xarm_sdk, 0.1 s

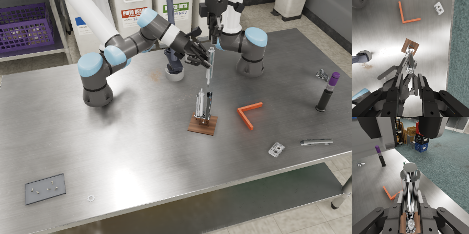R 381 24 352, 49 71 -50, 82 -57 0, 23. L 390 37 467, 0 0 -100, 99 -10 0, 28. Camera 1279 -348 1043, -67 19 -72, 27 96 -1
right.set_servo_cartesian([381.1, 24.1, 352.1, 179.9, -59.8, 55.2])
right.set_gripper_position(229)
left.set_servo_cartesian([390.4, 37.5, 466.9, -179.8, 0.0, 84.0])
left.set_gripper_position(278)

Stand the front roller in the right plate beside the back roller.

right.set_servo_cartesian([380.9, 23.9, 353.1, 179.9, -59.9, 55.2])
right.set_gripper_position(3)
left.set_servo_cartesian([390.4, 37.5, 460.5, -179.8, 0.0, 84.0])
